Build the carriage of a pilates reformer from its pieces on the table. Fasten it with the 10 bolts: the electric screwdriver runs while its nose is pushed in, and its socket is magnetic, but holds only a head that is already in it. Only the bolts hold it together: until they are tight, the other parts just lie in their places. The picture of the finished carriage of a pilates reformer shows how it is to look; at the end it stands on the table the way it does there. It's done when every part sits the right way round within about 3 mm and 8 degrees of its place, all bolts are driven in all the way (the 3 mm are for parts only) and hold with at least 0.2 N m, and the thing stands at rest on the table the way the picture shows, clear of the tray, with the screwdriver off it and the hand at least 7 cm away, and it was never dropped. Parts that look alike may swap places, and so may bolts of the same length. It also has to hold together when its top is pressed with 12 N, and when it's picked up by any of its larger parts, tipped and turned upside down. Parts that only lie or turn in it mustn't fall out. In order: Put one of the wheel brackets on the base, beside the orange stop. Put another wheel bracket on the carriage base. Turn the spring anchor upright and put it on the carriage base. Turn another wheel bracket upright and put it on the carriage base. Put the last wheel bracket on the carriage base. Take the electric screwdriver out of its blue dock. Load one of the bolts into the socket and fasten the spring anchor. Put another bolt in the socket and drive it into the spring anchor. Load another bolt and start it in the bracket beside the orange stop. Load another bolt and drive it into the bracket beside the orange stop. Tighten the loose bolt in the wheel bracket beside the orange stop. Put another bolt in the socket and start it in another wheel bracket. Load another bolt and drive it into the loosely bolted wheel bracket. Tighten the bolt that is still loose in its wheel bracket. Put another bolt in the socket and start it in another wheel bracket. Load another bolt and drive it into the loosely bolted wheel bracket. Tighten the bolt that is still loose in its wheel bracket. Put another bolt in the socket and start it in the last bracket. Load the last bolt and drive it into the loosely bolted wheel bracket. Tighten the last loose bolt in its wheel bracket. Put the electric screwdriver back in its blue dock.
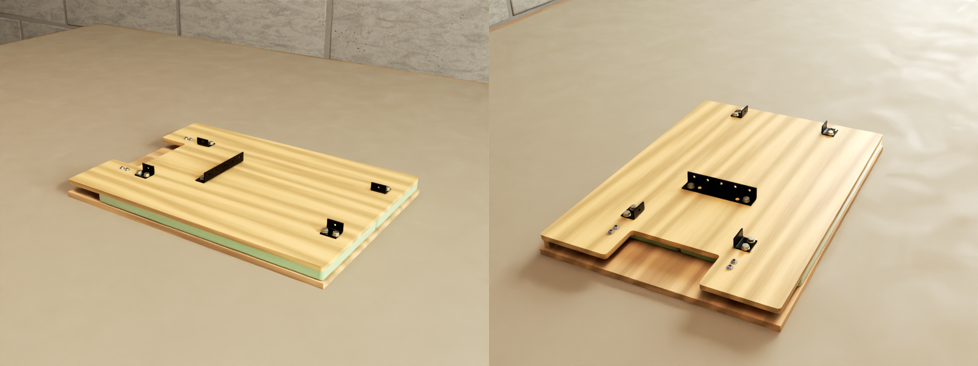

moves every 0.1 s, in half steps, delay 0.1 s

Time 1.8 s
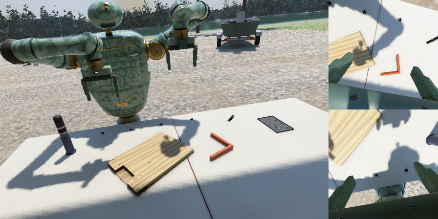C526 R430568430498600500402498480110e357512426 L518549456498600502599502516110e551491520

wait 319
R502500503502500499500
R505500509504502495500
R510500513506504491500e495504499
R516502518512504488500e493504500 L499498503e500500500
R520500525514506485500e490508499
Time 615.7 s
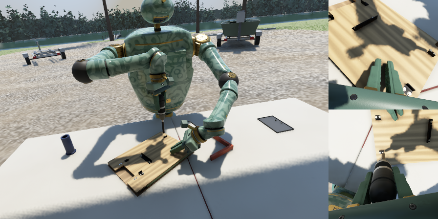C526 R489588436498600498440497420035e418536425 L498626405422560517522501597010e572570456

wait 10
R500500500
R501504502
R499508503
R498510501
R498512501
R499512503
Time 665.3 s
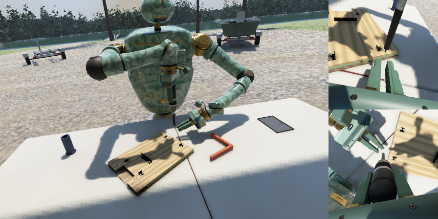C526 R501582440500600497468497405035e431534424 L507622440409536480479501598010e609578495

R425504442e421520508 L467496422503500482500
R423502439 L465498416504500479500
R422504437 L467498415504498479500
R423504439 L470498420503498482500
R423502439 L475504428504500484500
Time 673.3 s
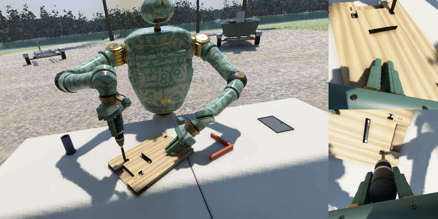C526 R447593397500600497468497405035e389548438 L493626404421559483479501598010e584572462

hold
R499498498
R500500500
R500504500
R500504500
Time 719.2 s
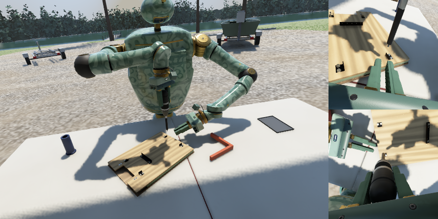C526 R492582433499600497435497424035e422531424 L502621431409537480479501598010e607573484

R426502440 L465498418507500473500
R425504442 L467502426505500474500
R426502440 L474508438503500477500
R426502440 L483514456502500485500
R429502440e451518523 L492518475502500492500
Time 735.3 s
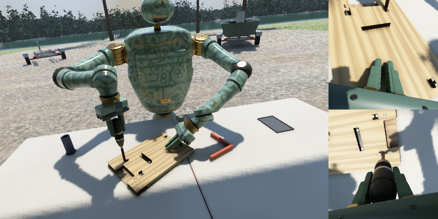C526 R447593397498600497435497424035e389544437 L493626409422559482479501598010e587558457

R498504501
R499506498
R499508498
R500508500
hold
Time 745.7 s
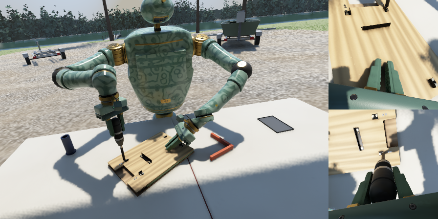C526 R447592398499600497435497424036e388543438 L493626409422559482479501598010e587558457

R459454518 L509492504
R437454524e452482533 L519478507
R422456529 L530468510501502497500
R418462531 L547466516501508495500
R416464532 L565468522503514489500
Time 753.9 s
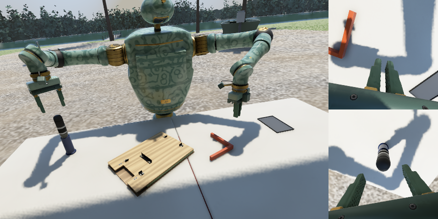C526 R373574426499600498435497424070e354530493 L579608438498600501575501566010e622527490

done
